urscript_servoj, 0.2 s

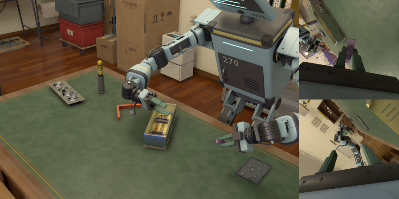R joints 92 22 -71 48 -30 76 27, 608 -56 179, -17 97 -17, -51 -23 -82, 68. L joints 69 47 -40 84 106 -71 -9, 568 228 133, 14 -80 -59, 48 57 -66, 16. Torso joints 417. Base. Camera 1550 775 918, -62 -62 -48, -71 70 2
servoj([1.6017, 0.3904, -1.2465, 0.8348, -0.5250, 1.3209, 0.4737]) # right
rq_move(97) # right
servoj([1.2058, 0.8135, -0.6964, 1.4631, 1.8472, -1.2305, -0.1609]) # left
rq_move(217) # left
set_torso([0.417])
set_base([0.000, 0.000, 0.0000])

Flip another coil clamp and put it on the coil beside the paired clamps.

servoj([1.5717, 0.2907, -1.2021, 0.7275, -0.4408, 1.3450, 0.5173]) # right
servoj([1.1658, 0.7079, -0.6372, 1.4413, 1.9243, -1.1527, -0.2852]) # left
rq_move(235) # left
